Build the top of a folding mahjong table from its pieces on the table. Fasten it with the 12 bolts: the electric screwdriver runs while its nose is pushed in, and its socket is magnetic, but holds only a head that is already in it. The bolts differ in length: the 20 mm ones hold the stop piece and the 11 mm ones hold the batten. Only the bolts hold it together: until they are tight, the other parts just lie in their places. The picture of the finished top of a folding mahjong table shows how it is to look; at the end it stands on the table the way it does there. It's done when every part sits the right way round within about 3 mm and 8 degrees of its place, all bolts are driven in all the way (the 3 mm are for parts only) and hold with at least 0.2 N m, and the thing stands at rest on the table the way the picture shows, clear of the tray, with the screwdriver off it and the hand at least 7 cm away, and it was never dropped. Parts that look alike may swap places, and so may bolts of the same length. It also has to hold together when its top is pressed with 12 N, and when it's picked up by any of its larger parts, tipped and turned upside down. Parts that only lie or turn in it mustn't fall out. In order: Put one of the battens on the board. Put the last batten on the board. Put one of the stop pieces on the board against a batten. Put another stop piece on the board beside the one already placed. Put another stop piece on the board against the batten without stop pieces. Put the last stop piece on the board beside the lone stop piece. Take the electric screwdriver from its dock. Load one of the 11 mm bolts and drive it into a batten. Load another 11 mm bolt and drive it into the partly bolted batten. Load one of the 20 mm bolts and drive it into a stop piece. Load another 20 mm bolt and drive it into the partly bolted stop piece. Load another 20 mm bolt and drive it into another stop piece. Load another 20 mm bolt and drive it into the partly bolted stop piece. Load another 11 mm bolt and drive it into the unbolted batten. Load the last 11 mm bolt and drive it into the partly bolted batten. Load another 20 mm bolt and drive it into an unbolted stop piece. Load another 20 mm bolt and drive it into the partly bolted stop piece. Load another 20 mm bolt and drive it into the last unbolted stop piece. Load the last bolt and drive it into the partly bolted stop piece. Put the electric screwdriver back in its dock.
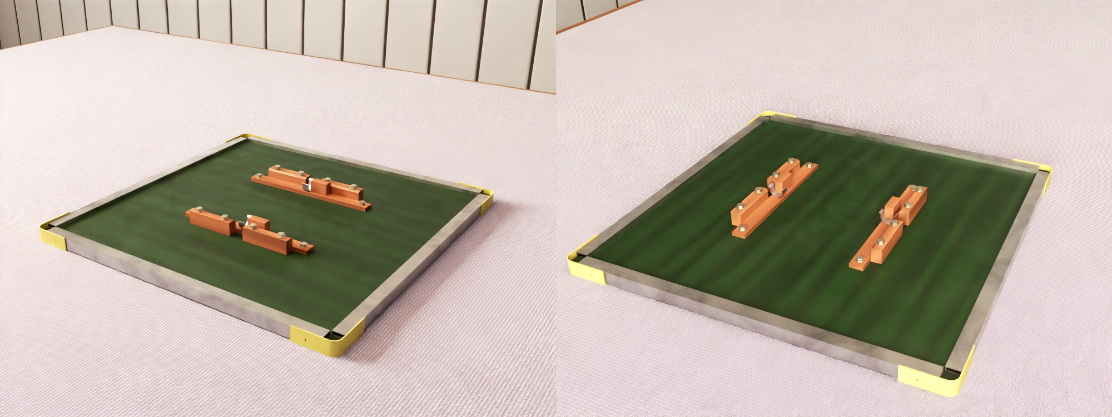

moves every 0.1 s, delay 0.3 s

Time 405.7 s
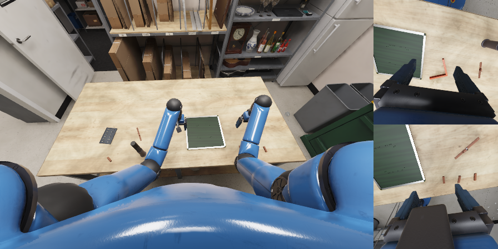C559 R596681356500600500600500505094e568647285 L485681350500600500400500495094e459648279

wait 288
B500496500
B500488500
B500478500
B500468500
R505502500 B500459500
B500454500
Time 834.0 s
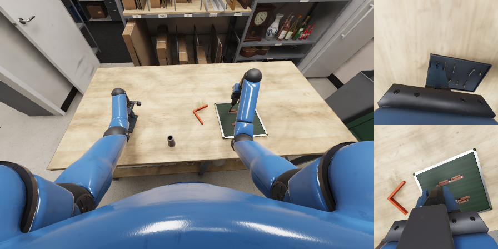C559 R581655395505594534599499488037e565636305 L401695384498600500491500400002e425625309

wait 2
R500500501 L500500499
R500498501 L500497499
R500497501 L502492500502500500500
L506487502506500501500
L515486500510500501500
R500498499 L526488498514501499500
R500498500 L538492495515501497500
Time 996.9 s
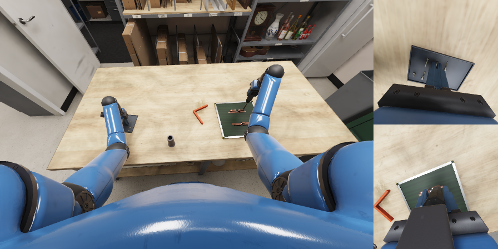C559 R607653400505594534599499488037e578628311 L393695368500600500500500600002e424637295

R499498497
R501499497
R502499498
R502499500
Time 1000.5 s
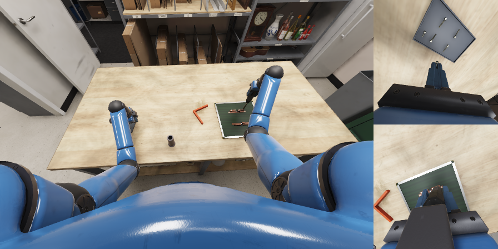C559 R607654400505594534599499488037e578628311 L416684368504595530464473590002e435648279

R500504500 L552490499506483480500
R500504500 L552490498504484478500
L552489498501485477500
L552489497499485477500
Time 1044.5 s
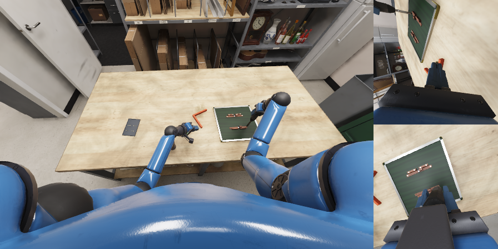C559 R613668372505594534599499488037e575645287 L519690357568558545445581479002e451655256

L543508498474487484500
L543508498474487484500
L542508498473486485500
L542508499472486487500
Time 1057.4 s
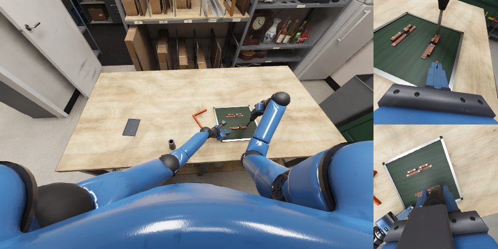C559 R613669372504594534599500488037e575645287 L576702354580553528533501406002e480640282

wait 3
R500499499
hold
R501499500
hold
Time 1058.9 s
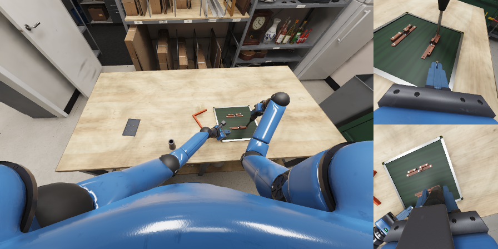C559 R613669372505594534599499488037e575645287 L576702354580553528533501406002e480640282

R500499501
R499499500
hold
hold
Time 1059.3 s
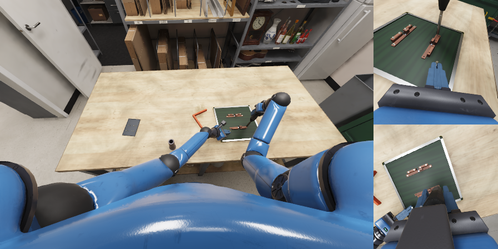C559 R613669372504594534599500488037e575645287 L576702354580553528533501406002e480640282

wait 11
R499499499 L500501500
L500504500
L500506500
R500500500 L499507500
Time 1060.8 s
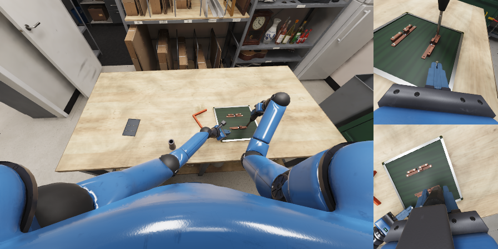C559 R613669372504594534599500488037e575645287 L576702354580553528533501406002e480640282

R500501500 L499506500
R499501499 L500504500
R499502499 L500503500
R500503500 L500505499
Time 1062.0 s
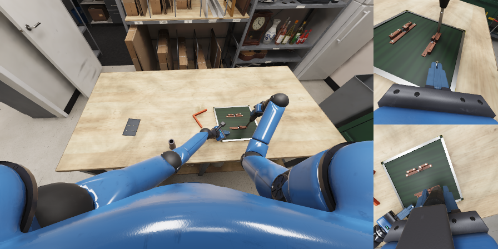C559 R613671372505594534599499489037e575645287 L577705355580552529533501406002e483637286

hold
hold
R500504500
hold
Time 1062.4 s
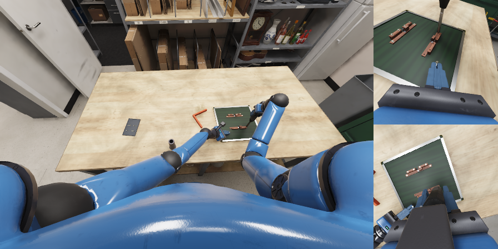C559 R613671372505594534599499488037e575645287 L577705355580552529533501406002e483637286

hold
hold
hold
hold
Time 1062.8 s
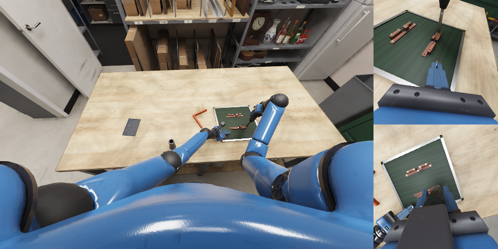C559 R613671372505594534599499488037e575645287 L577705355580552529533501406002e483637286

hold
R500504501
hold
hold
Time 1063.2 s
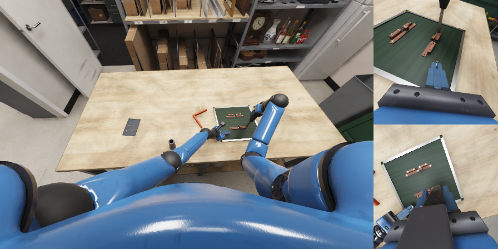C559 R613671372505594534599499488037e575645287 L577705355580552529533501406002e483637286

R500504500
hold
hold
hold
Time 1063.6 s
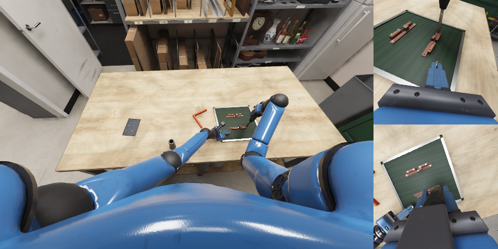C559 R613671372505594534599499488037e575645287 L577705355580552529533501406002e483637286

R500504501
hold
hold
hold
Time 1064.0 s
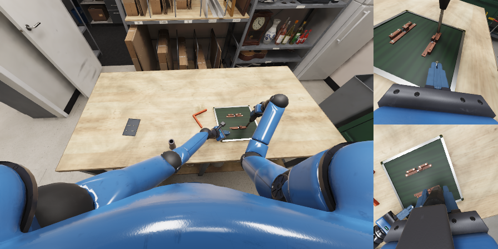C559 R613671372505594534599499488037e575645287 L577705355580552529533501406002e483637286

hold
R500504500
hold
hold
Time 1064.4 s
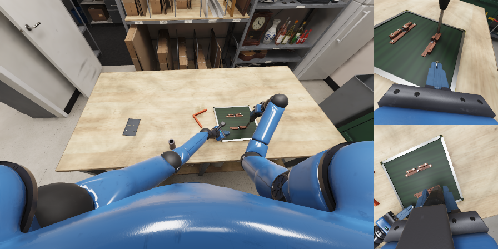C559 R613671372505594534599499488037e575645287 L577705355580552529533501406002e483637286

R500504501
hold
hold
hold
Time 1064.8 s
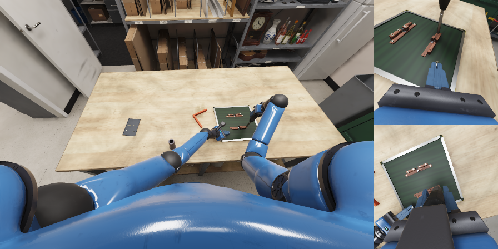C559 R613672372505594534599499488037e575645287 L577705355580552529533501406002e483637286

R500502500
R500498501
R500498501
hold
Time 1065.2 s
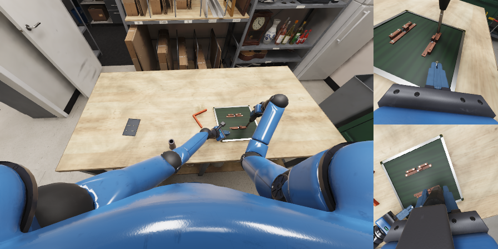C559 R613672372505594534599499489037e575645287 L577705355580552529533501406002e483637286

hold
hold
hold
hold
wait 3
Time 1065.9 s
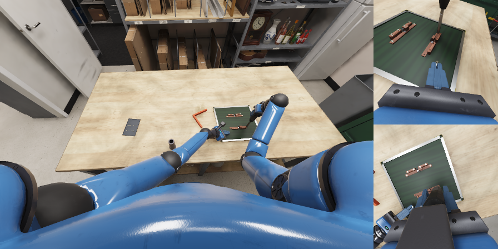C559 R613671372505594534599499488037e575645287 L577705355580552529533501406002e483637286

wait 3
R500498500
R500497500
R500492500
R499486500
R497482501 L499504499
R493478503 L499501499
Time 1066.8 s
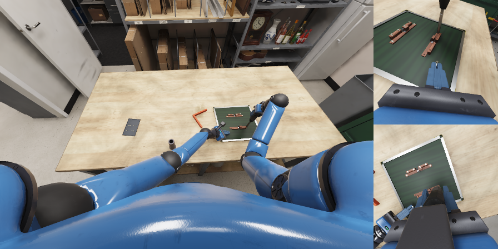C559 R613671372505594534599499488037e575645287 L577705355580552529533501406002e483637285

R483477507 L495496501
R471480513 L488489505500499498500
R462483516 L478484510501498496500
R457485518 L468483514502498494500
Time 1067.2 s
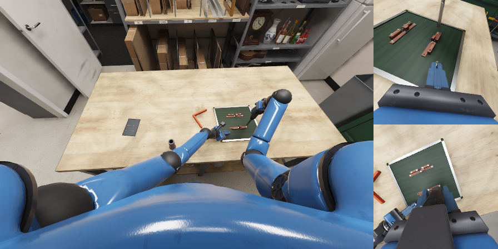C559 R611663372504594534599500488037e575644289 L576705355580553529533501406002e482638285

R456486519 L461484518503497493500
R456486519 L458485520503497493500
R457486519 L457485522502497494500
R457486519 L457485522502496494500
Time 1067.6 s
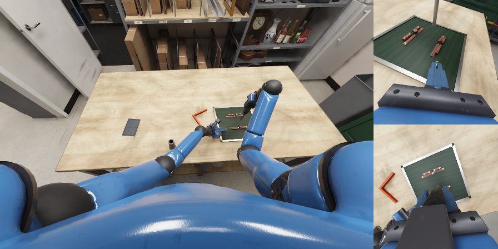C559 R596656379504594534599499488037e570642295 L567699359582549531535501406002e474643281

R457486519 L456485522503496494500
R457486519 L455485521503496494500
R456485516 L456485521503496493500
R454485511 L456486521503496494500
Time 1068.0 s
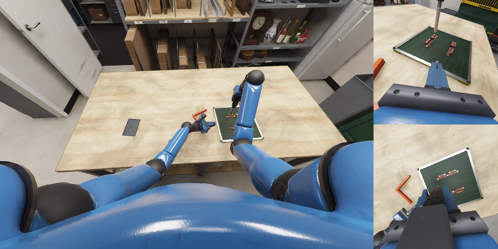C559 R577650388504594534599499488037e563639302 L548693369584539537540500408002e464647279

R453485506 L456486521504496494500
R453485502 L456486521504496494500
R453485500 L456485522504496494500
R453485499 L456485522504496494500
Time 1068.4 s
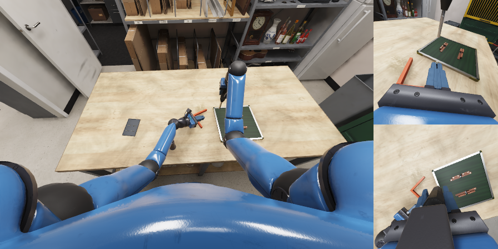C559 R557645395505594534599499488037e554634309 L528686378585530544546500411002e456648279

R453484499 L459486521503496495500
R453485499 L463487518503496495500
R453484499 L471491513503497496500
R454485498 L482494508502498498500
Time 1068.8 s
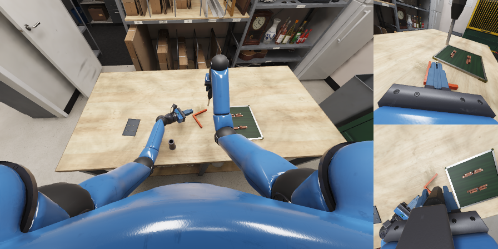C559 R536639396505594534599499488037e544630312 L508680388584518550551501414002e450647282

R456487499 L491496504
R459490500
R465494502 L500500500
R471498503
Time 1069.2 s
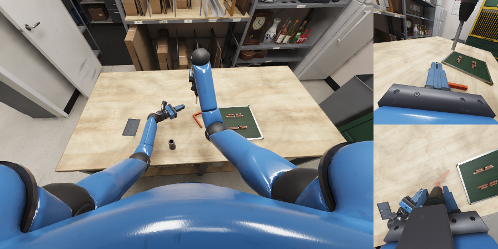C559 R517633396505594534599499488037e533625314 L496676394583512554555501416002e446645286

R478499503
R486499502
R492499501
hold
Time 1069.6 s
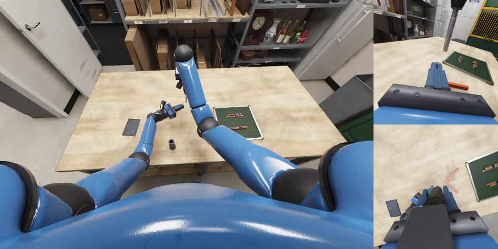C559 R498630397505594534599499488037e524619316 L495676395583512555555501417002e446645287

L500499499500500499500
hold
L500499500
hold
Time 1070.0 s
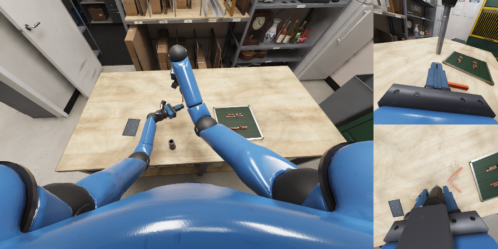C559 R494631398505594534599499488037e522617316 L495676395583512555555501417002e446645287

hold
hold
hold
hold
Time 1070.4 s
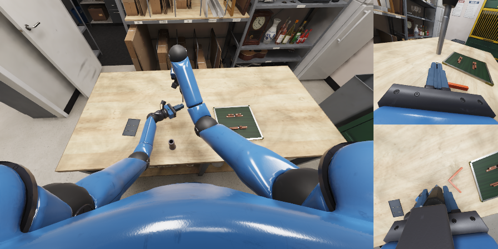C559 R494631398504594534599500488037e522617316 L495676395583511555555500417002e446645287

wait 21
R500503499
R499509498
R499509497
R499505498 L500499499
R500503499
R500502499
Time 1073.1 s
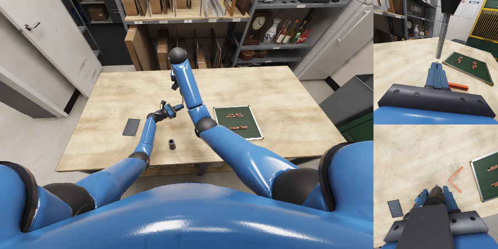C559 R494633398504594534599500488037e522619315 L495676395583511555555500417002e446645287

R500500501
R500500502
R499500500
R498499498
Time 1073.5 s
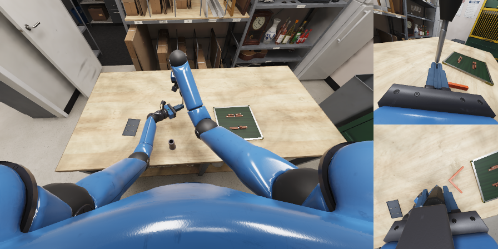C559 R494635398504594534599500488037e522620315 L495676395583511555555500417002e446645287

R499499496
R501500496
R503500498
R503500501
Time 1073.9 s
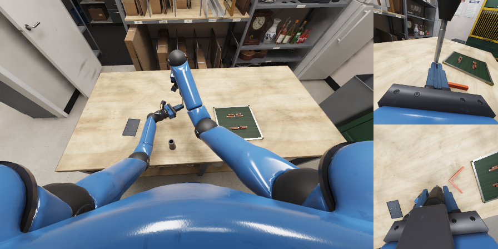C559 R493635398505594534599499488037e522619315 L495676395583511555555500417002e446645287

R501499502
R499499502
R499500501
R499502499 L500498499
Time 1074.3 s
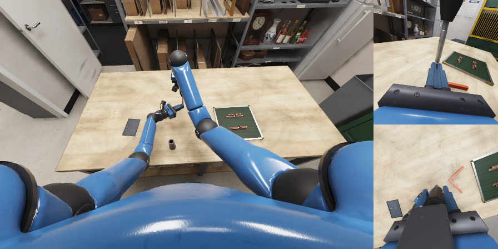C559 R494636398504594533599500488037e522620315 L495676395583511555555500417002e446645287

R499503498
R500504498
R500504499
hold
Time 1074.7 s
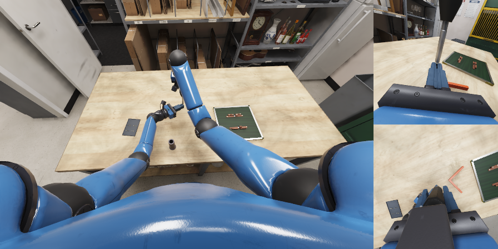C559 R494636398505594533599499488037e522619315 L495676395583512555555500417002e446645287

hold
hold
hold
hold
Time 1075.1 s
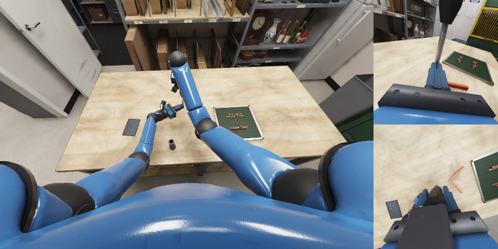C559 R494637398505594534599499488037e522620314 L495676395583512555555500417001e446645287

R500500500
R500498500
R500498499
R500499499
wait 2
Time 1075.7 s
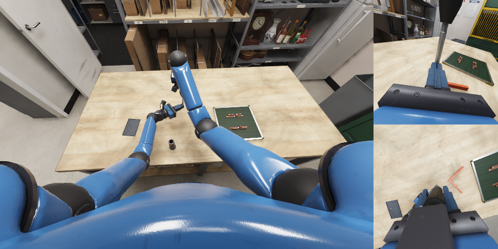C559 R494636398505594534599499488037e522620315 L495676395583512555555500417001e446645287

hold
hold
hold
hold
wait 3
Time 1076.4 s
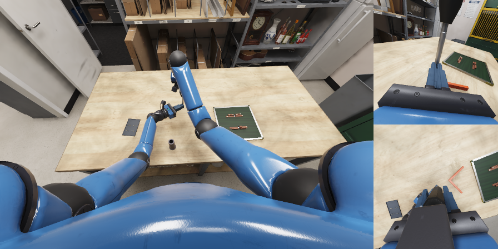C559 R494636398505594534599499488037e522620314 L495676395583511555555500417001e446645287

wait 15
L500499499500500500515
L500499499500500500512
hold
hold
hold
hold
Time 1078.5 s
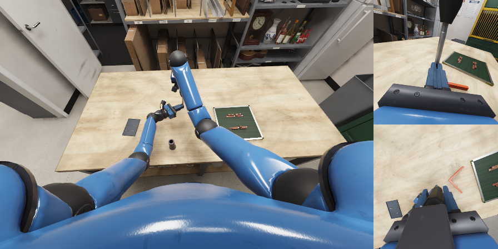C559 R494636398505594534599499488037e522620314 L495676395583511555555500417009e446645287

hold
hold
hold
R500496499 L498499498
R500494499 L496499497
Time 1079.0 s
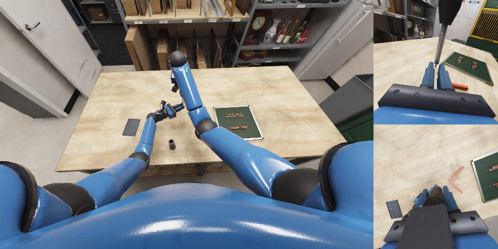C559 R494636398504594534599500488037e522620314 L495676395583511555555500417013e446645287

R506493497 L488500494502500503500
R514494495 L479502490503501506495
R525500492 L470505487505502512500
R535507489 L461508486508502518500
R541511487 L455512485509503523500
